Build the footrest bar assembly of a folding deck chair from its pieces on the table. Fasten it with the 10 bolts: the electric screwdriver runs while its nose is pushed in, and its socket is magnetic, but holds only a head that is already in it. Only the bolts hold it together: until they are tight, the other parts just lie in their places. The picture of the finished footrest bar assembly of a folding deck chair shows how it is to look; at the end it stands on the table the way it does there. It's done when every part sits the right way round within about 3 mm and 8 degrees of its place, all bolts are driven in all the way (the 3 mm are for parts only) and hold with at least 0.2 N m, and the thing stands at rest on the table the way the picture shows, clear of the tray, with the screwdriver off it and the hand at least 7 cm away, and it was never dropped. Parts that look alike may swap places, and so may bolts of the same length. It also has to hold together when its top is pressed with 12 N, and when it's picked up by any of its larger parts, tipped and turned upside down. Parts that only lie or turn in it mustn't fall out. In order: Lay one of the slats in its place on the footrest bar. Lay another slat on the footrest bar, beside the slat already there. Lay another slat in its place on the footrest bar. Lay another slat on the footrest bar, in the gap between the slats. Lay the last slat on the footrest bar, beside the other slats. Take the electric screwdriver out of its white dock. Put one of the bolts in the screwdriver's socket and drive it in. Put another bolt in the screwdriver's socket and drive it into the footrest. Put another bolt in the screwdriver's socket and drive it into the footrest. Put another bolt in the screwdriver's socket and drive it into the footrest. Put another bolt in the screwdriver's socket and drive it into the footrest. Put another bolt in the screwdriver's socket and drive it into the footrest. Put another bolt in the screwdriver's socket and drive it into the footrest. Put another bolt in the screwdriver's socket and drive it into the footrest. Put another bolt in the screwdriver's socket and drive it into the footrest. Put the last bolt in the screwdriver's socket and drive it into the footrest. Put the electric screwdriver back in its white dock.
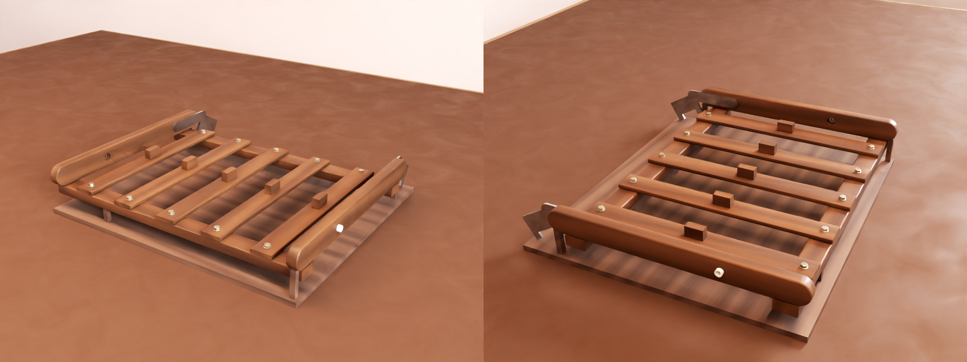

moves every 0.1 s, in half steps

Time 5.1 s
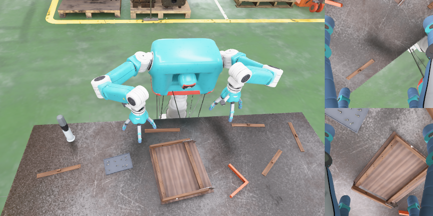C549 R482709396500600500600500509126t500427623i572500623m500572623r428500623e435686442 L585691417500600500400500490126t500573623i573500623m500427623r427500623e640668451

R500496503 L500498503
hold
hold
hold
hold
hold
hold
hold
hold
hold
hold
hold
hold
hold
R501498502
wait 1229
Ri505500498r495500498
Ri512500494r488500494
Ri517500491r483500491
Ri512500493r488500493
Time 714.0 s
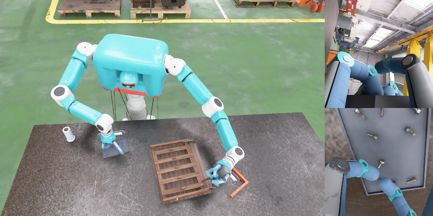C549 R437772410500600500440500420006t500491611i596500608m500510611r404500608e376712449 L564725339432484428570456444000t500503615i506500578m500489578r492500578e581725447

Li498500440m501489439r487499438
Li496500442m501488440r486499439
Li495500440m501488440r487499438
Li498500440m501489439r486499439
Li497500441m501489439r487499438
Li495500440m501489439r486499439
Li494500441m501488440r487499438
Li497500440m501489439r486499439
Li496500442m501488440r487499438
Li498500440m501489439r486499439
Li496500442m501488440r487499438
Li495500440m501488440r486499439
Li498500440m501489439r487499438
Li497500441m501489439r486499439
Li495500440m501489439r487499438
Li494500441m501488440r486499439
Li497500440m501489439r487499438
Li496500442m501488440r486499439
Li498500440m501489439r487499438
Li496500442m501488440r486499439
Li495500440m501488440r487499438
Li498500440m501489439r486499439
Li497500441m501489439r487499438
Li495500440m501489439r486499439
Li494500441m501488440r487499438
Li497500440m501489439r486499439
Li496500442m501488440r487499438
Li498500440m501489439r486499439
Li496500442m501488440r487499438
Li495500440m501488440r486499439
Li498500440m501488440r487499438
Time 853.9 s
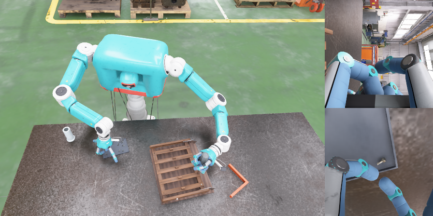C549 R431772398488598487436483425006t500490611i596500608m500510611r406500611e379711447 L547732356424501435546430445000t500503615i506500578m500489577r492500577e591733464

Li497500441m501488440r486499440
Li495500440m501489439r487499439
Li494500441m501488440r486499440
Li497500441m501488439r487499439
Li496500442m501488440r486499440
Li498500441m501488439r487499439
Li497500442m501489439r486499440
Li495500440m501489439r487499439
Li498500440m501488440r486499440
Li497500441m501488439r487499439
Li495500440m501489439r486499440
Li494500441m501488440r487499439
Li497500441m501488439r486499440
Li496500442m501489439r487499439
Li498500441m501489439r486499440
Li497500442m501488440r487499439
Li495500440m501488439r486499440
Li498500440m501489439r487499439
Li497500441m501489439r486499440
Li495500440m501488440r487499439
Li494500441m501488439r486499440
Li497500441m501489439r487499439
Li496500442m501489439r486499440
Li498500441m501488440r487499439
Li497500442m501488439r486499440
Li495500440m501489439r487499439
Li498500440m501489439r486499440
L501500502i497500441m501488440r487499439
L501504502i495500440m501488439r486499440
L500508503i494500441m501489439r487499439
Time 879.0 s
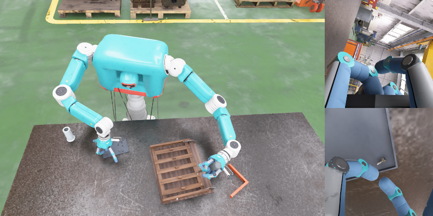C549 R431772398488598487436483425006t500490611i596500608m500510611r406500611e379711447 L556728347424501435559459430000t500503615i506500578m500489577r492500577e587726454

R503502500 Li498500440m502489439r487498439
R505510497 Li497500441m502489439r486498440
R505516497500498500500 Li495500440m502488440r487498439
R503518498 Li494500441m502488439r486498440
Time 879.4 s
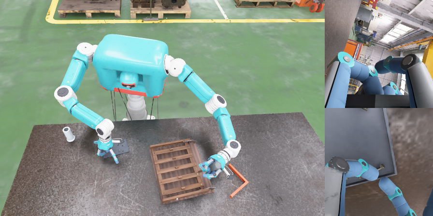C549 R432775397489599487436483425006t500490611i596500608m500510611r406500611e380712447 L556728347424501435559459430000t500503615i506500578m500489577r492500577e587726454

R499514498 Li497500441m502489439r487498439
R500510500 Li496500442m502489439r486498440
R502504503 Li498500441m502488440r487498439
R503500505 Li497500442m502488439r486498440
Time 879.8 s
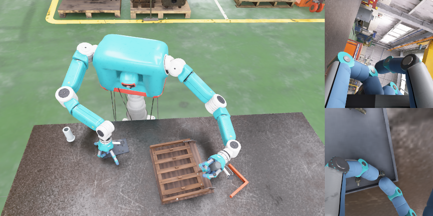C549 R432777397489598487436483425006t500490611i596500608m500510611r406500611e381714448 L556728347424501435559459430000t500503615i506500578m500489577r492500577e587726454

R505498507502500496500 Li495500440m502489439r487498439
R506500508507500493500 Li498500440m502489439r486498440
R504498509509500491500 Li497500441m502488440r487498439
R504498509508500494500 Li495500440m502488439r486498440
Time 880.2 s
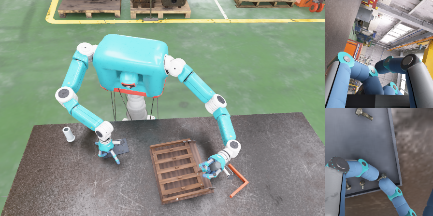C549 R433778399493599492436490424006t500490611i596500608m500510611r406500611e381715448 L556728347424501435559459430000t500503615i506500578m500489577r492500577e587726454

R506498508508500494500 Li494500441m502489439r487498439
R507496507509500491500 Li497500441m502489439r486498440
R505496507509500491500 Li496500442m502488440r487498439
R500498507507500495500 Li498500441m502488439r486498440
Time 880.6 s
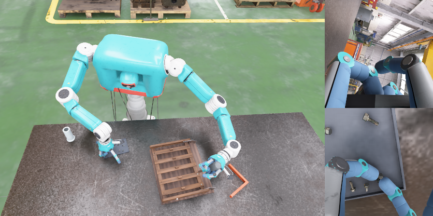C549 R434778400498600499435498424006t500490611i596500608m500510611r406500611e381716448 L556728347424501435559459430000t500503615i506500578m500489577r492500577e587726454

R499498508505500497500 Li497500442m502489439r487498439
R497498507 Li495500440m502488440r486498440
R497500502 Li498500440m502488439r487498439
Li497500441m502489439r486498440
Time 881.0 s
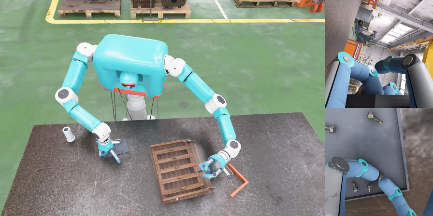C549 R434778401500600500435500424006t500490611i596500608m500509611r406500611e380716448 L556728347424501435559459430000t500503615i506500578m500489577r492500577e587726454

R501500502 Li495500440m502489439r487498439
Li494500441m502488440r486498440
R500500503 Li497500441m502488439r487498439
Rt500500501 Li496500442m502489439r486498440
Rm500501501 Li498500441m502489439r487498439
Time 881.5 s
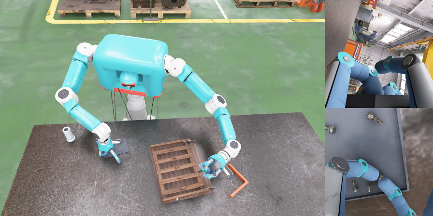C549 R434778401500600500435500424005t500490611i596500608m500509611r406500611e380716448 L556728347424501435559459430000t500503615i506500578m500489577r492500577e587726454

Li497500442m502488440r486498440
Li495500440m502488439r487498439
Li498500440m502489439r486498440
Li497500441m502488440r487498439
Rm500502501 Li495500440m502488439r486498440
R500502503 Li494500441m502489439r487498439
Rt500504501m500496501r498500498 Li497500441m502488440r486498440
R498502501 Li496500442m502488439r487498439
Rt500504500 Li498500441m502489439r486498440
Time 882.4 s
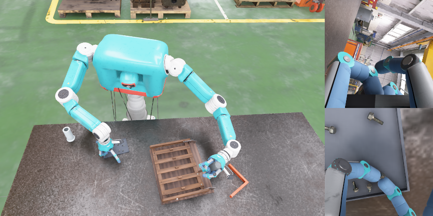C549 R434778401500600500435500424000t500494611i596500608m500507611r406500611e380716448 L556728347424501435559459430000t500503615i506500578m500489577r492500577e587727454

Rt500501499m500498498 Li497500442m502489439r487498439
Rt500502497i499500501m500496496r499500499 Li495500440m502488440r486498440
Rt500504498i498500502m500495497 Li498500440m502488439r487498439
Rt500503499r501500500 Li497500441m502489439r486498440
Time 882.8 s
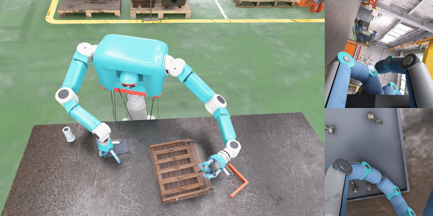C549 R434778401500600500435500424000t500494610i595500609m500506610r407500612e380716448 L556729347424501435559459430000t500503615i506500578m500489577r492500577e587727454

Rt500504499i497500503m500495498 Li495500440m502489439r487498439
Rt500504498i495500504m500493496 Li494500441m502488440r486498440
Ri495500504r499500499 Li497500441m502488439r487498439
R500498503t500504497i495500504r499500499 Li496500442m502489439r486498440
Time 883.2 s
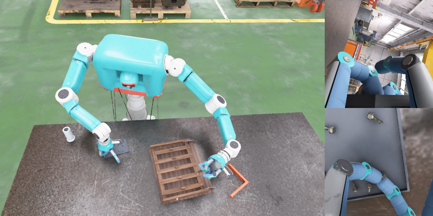C549 R434778401500600500435500424000t500495610i591500613m500506610r410500614e380716448 L556728347424501435559459430000t500503615i506500578m500489577r492500577e587727454

R498494501t500505497i495500503m500492495 Li498500441m502489439r487498439
R498486501t500505496i496500503r499500499 Li497500442m502488440r486498440
R501478502t500506496i496500503m500491494r499500499 Li495500440m502488439r487498439
R501478502t500506495i496500502m500490492r499500499 Li498500440m502489439r486498440
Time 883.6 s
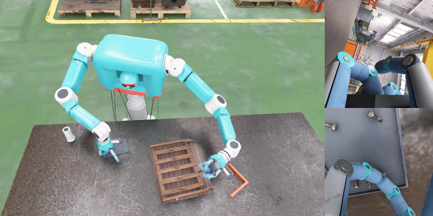C549 R434776401500600500435500424000t500495611i587500616m500506611r413500616e380715448 L556728347424501435559459430000t500503615i506500578m500489577r492500577e587726454

R498482501t500507495i497500502m500489492 Li497500441m502489439r487498439
R498488501t500507494m500489491r498500499 Li495500440m502488440r486498440
Rt500508494i497500502m500488490 Li494500441m502488439r487498439
Rt500508493m500487489r498500499 Li497500441m502489439r486498440
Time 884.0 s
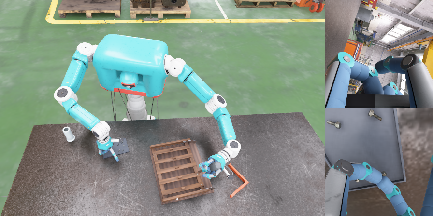C549 R434774401500600500435500424000t500495611i584500618m500506611r413500616e380714448 L556728347424501435559459430000t500503615i506500578m500489577r492500577e587726454

Li496500442m502489439r487498439
Rt500509492i497500501m500485487r501500501 Li498500441m502488440r486498440
Ri497500501 Li497500442m502488439r487498439
Rt500510491i497500502m500484486r501500501 Li495500440m502489439r486498440
Ri497500502r501500501 Li498500440m502489439r487498439
Ri497500502 Li497500441m502488440r486498440
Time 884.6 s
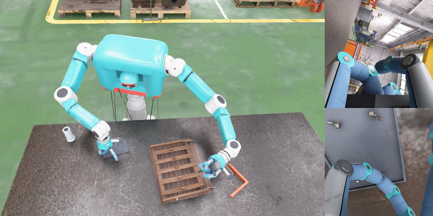C549 R434774400500600500435500424000t500496610i578500621m500506611r414500617e380714448 L556728347424501435559459430000t500503615i506500578m500489577r492500577e587726454

Rt500507494i499500500m500488490 Li495500440m502488439r487498439
Rt500505497i501500499m500492494r499500499 Li494500441m502489439r486498440
Rt500502498i505500497m500496496r497500498 Li497500441m502488440r487498439
Ri508500496r496500497 Li496500442m502488439r486498440
Ri508500495 Li498500441m502489439r487498439
Ri507500496m500495497r497500497 Li497500442m502489439r486498440
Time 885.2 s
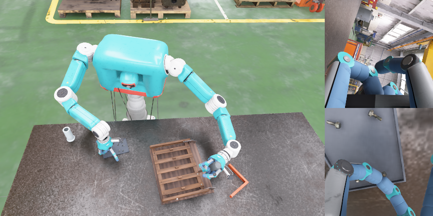C549 R434774400500600500435500424000t500496610i584500617m500506610r413500616e380714448 L556728347424501435559459430000t500503615i506500578m500489577r492500577e587726454

Rr496500497 Li495500440m502488440r487498439
Ri503500498 Li498500440m502488439r486498440
Li497500441m502488440r487498439
Ri501500499 Li495500440m502488439r486498440
Li494500441m502489439r487498439
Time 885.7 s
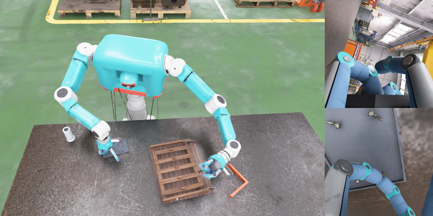C549 R434774400500600500435500424000t500495610i589500614m500505610r409500613e380714448 L556728347424501435559459430000t500503615i506500578m500489577r492500577e587726454

Li497500441m502488440r486498440
Li496500442m502488439r487498439
Li498500441m502489439r486498440
Li497500442m502489439r487498439
Li495500440m502488440r486498440
Li498500440m502489439r487498439
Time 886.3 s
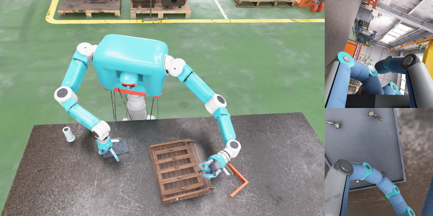C549 R434774400500600500435500424000t500495610i589500614m500505610r408500613e380714448 L556728347424501435559459430000t500503615i506500578m500489577r492500577e587726454

Li497500441m502488440r486498440
Li495500440m502489439r487498439
Li494500441m502488440r486498440
Li497500441m502488439r487498439
Li496500442m502489439r486498440
Li498500441m502488440r487498439
